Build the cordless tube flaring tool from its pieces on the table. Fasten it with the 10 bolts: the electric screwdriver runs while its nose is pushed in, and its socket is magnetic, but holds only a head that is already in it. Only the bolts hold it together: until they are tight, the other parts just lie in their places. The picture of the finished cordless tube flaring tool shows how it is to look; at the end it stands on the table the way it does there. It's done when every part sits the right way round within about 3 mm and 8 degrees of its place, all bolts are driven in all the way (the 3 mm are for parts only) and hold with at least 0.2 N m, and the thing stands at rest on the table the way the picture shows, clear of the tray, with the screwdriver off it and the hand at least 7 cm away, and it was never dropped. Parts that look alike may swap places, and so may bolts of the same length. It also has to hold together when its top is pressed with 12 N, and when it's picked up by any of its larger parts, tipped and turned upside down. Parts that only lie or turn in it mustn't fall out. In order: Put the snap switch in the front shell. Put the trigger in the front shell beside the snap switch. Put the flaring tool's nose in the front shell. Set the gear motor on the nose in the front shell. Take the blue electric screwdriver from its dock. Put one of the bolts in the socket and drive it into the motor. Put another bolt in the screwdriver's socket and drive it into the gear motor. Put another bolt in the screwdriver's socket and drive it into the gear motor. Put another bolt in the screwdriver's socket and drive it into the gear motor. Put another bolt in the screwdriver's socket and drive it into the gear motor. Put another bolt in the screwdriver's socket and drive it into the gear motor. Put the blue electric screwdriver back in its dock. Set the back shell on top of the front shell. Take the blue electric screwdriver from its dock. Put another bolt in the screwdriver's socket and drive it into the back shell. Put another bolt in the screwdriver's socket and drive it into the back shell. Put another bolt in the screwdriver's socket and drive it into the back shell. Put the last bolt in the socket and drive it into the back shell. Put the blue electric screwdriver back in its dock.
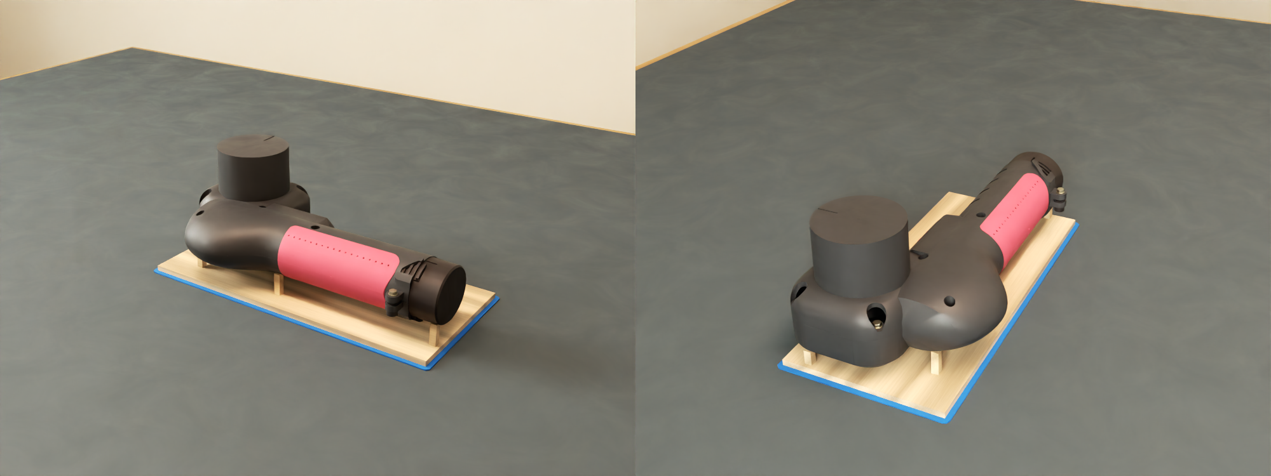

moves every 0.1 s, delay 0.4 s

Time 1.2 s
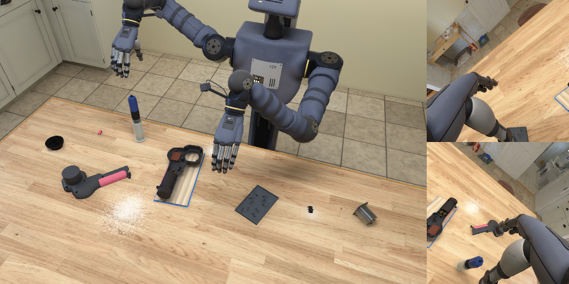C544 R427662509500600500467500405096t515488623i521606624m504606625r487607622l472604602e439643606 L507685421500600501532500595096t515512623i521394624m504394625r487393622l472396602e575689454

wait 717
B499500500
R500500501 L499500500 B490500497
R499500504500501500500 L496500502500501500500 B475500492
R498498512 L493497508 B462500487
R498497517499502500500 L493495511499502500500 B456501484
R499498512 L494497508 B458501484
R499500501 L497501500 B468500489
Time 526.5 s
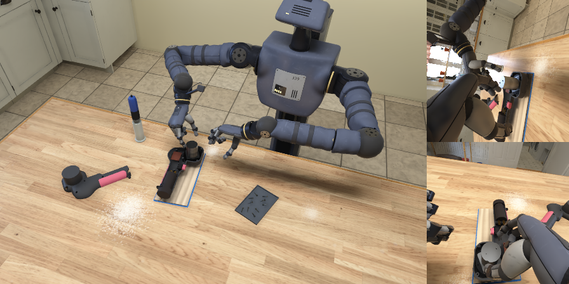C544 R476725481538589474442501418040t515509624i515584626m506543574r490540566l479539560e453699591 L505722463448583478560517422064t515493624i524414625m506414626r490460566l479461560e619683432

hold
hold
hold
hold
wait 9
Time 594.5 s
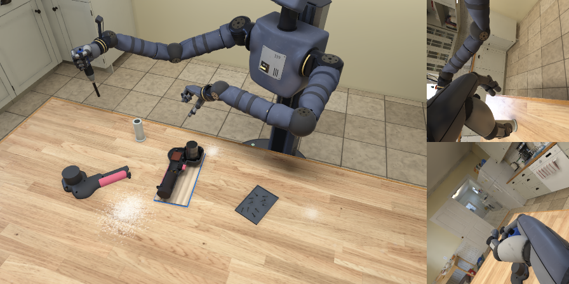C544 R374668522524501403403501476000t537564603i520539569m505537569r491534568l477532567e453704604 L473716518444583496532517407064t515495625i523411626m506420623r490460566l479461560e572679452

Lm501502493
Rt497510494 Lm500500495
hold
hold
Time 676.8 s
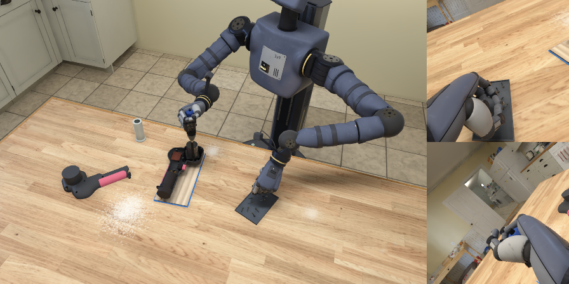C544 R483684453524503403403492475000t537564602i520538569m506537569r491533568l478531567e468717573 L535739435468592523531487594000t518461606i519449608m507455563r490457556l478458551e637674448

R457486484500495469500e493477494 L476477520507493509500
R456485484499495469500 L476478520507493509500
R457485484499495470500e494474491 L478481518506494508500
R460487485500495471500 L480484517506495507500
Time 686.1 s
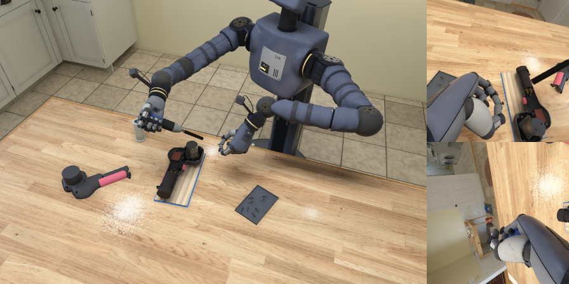C544 R452670436527472408446575461000t536564603i520539569m505537569r491533568l478531567e466698561 L506715458433567533514468594000t518461606i519449608m507455563r490457556l478458551e619670444

R509504502t498510494
R504502502
hold
hold
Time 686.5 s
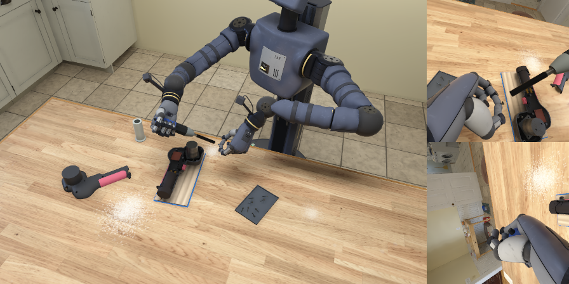C544 R463675436528474408446575462000t536564603i520539569m505537569r491533568l478531567e468704561 L506715458433567533514468594000t518461606i519449608m507455563r490457556l478458551e619670444

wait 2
Rt497510493
hold
Li503514487
hold
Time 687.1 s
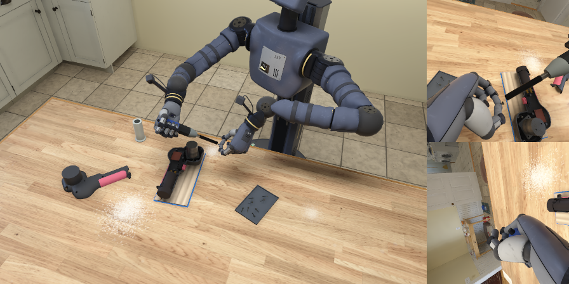C544 R464676437528474408446575462000t536565602i520538569m505537569r491533568l478531567e468705561 L506715458433567533514468594000t518461606i519449608m507455563r490457556l478458551e619670444

hold
Ri499507484
hold
hold
hold
hold
hold
hold
Ri501506484
Rt497509495
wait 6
Rt498509494 Lt502489495
hold
hold
hold
Rl499508478
hold
Ri499507484
hold
hold
Rl500508478
L500498500
L500496500
Ri501506484 L499496500
L498497500
L498497500
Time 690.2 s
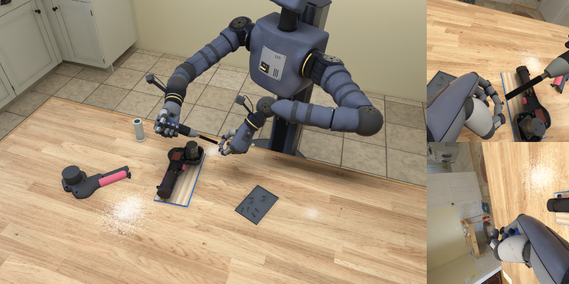C544 R464676437528474408446575462000t537565602i519539569m505537569r491533568l478530567e468705561 L506715458433567533514468594000t518461606i519449608m507455563r490457556l478458551e619670444

L498498500
Rl501508478 L499498501
Rt497509494 L499499501499499500500
L499500501497498500500
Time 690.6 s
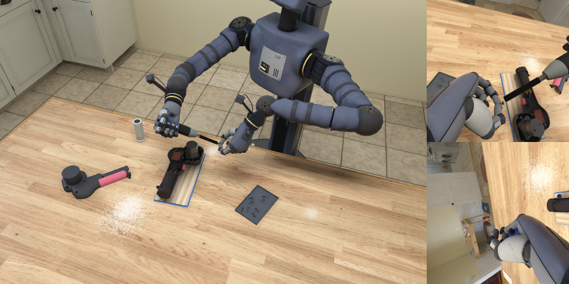C544 R464676437528474408446575462000t537565602i520538569m505537569r491533568l478530567e468705561 L505713458433567533514468594000t518461606i519449608m507455563r490457556l478458551e618670444

L500501501496498499500
Rt497509495l500508478 L500500500502501500500
L500500499508505501500
L501499499504502501500
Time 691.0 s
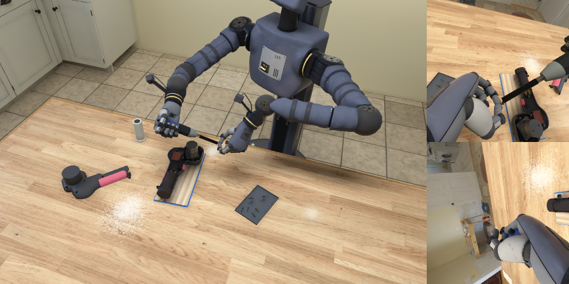C544 R464676437528474408446575462000t537565602i520538569m505537569r491533568l478531567e468705561 L504713458433567531514470594000t518461606i519449608m507455563r490457556l478458551e617669444

L502498501496497500500i503515487
L500498503494497499500
Ri499507484 L499499502496498500500
L500501500503502500500
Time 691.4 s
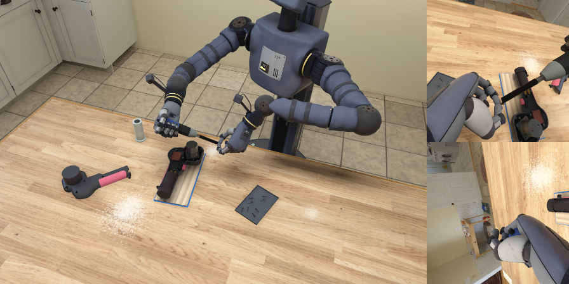C544 R464676437528474408446575462000t536565602i520538569m505537569r491533568l478530567e468705561 L504713458434566535516466593000t518461606i519449608m507455563r490457556l478458551e618670444

L500503499508505501500
L500500499504502501500t501489495
L500498500497498500500
L500497501496498500500
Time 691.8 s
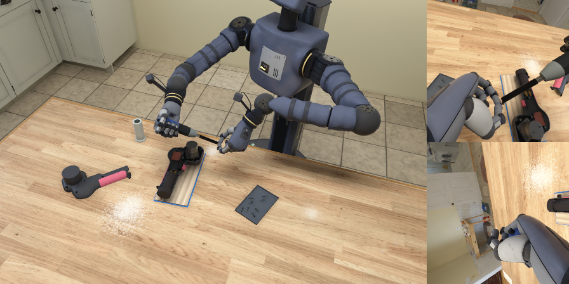C544 R464676437528474408446575462000t536565603i520538569m505537569r491533568l478530567e468705561 L504712458433568529512471595000t518461606i520449608m507455563r490457556l478458551e616669444

Ri501506484
hold
hold
hold
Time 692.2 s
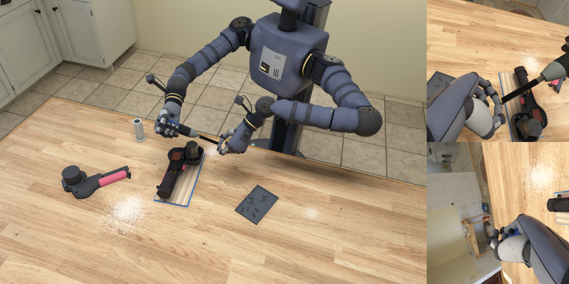C544 R464676436528474408446575462000t536565603i519539569m505537569r491533568l478530567e468705561 L504713458433567533515468594000t518461606i520449608m507455563r490457556l478458551e617670444

hold
hold
Rt498509494
hold
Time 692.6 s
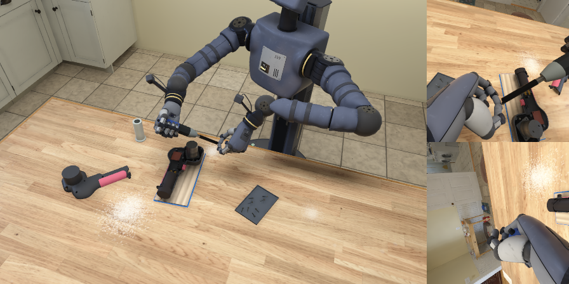C544 R464676436528474408446575462000t536565603i520538569m505537569r491533568l478530567e468705561 L504713457433567533514469594000t518461606i520449608m507455563r490457556l478458551e617670444

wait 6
L501500501
Ri499507484 L504501501e502497501
L505502501
L504503501
L503502501
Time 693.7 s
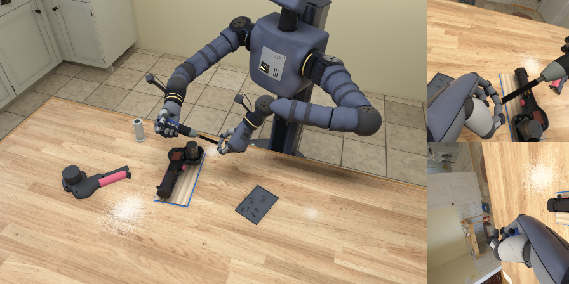C544 R464676437528474408446575462000t537565602i520538569m505537569r491533568l478530567e468705561 L504713458433567533514469594000t518461606i520449608m507455563r490457556l478458551e618670444

hold
hold
Ri501506484
hold
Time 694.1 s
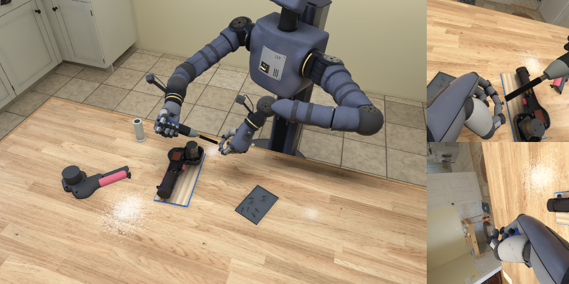C544 R464676437528474408446575462000t537565602i519539569m505537569r491533568l478530567e468705561 L506714458433567533514469594000t518461606i520449608m507455563r490457556l478458551e619670444

hold
hold
Rl499508478
hold
hold
hold
Rl500508478
Rt497509495
hold
Li503515486
hold
hold
hold
Ri499507484
Rt497510494l501508478
hold
hold
hold
hold
Ri501506484l500508478
hold
hold
Rt497510493
hold
hold
hold
Rt498509494
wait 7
Lt501489496
Rt497509495
Ri499507484
hold
hold
hold
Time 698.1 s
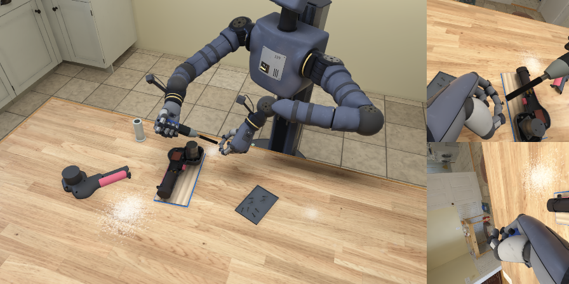C544 R464676437528474408446575462000t537565602i520538569m505537569r491533568l478530567e468705561 L506714458433567533514469594000t518461607i520449608m507455563r490457556l478458551e619670444

hold
L500499501500500499500
Ri501506484 L498497501500500497500
L497496501
L497496500500501499500
hold
L499499500
L499500501499499500500
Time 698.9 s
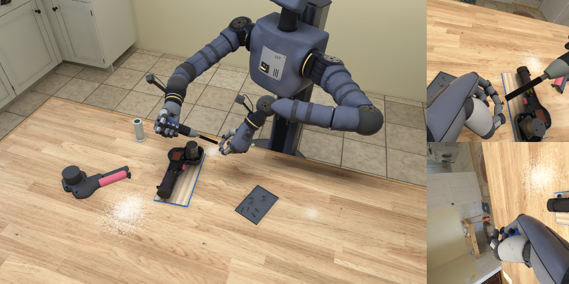C544 R464676437528474408446575462000t536565602i520538569m505537569r491533568l478530567e468705561 L506713458435568533513468594000t518461607i520449608m507455563r490457556l478458551e617669444

L499500501496497499500
L500500500499499499500
Rt498509494 L501499499506504501500
L502498499506504501500
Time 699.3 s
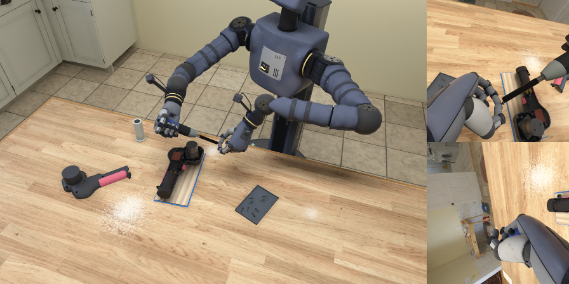C544 R464676436528474408446575462000t536565602i520538569m505537569r491533568l478530567e468705561 L505713458435569533514468594000t518461607i520449608m507455563r490457556l478458551e617668444

Rl499508478 L501498501499499500500
L500497502494496500500
L499498503495497500500
L499501502500500500500
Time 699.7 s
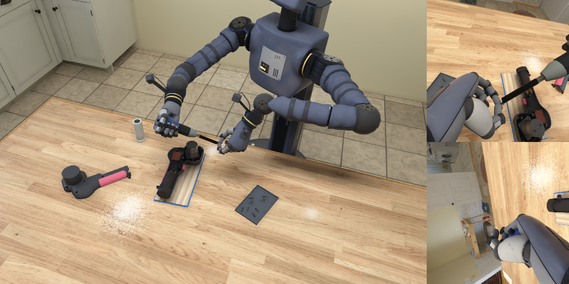C544 R464676437528474408446575462000t536565602i520538569m505537569r491533568l478530567e468705561 L505713458436568535514466593000t518461607i520449608m507455563r490457556l478458551e617669444

Rl500508478 L499503500507505500500
L500501498
L500498499500500500500
L499497501496497500500
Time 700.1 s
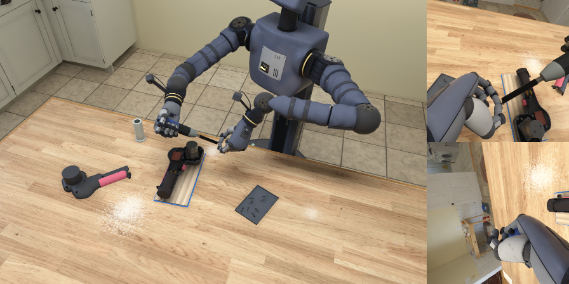C544 R464676437528474408446575462000t537565602i520538569m505537569r491533568l478530567e468705561 L505712458435570530512470595000t518461607i520449608m507455563r490457556l478458551e616668444

hold
hold
Ri499507484
hold
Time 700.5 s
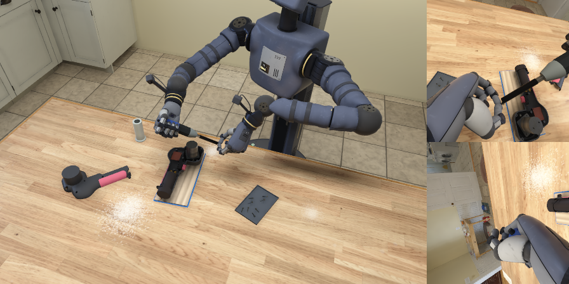C544 R464676436528474408446575462000t537565602i520538569m505537569r491533568l478530567e468705561 L505712458436568535514466593000t518461607i520449608m507455563r490457556l478458551e616669444

Rl501508478
hold
hold
Rt497509495
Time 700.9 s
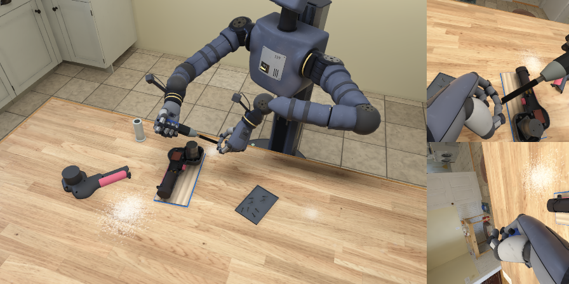C544 R464676436529474408446575462000t537565602i520538569m505537569r491533568l478530567e468705562 L504712458436569533513467594000t518461607i520449608m507455563r490457556l478458551e616669444

Ri501506484l500508478
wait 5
L501499500
L503501501
Rt497510494 L505502501
L505503500t501485490i502511493
L504503500
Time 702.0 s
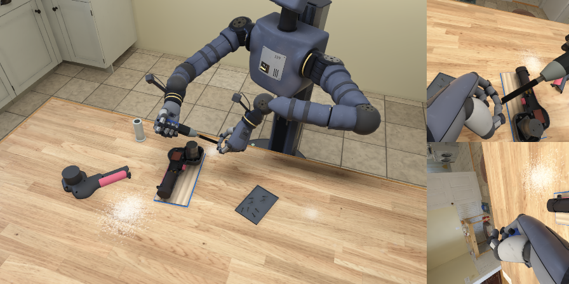C544 R464676437529474408446575462000t537565603i520538569m505537569r491533568l478530567e468705562 L504712458436569533513467594000t518461607i520449608m507455563r490457556l478458551e616669444

hold
hold
hold
Rt497510493
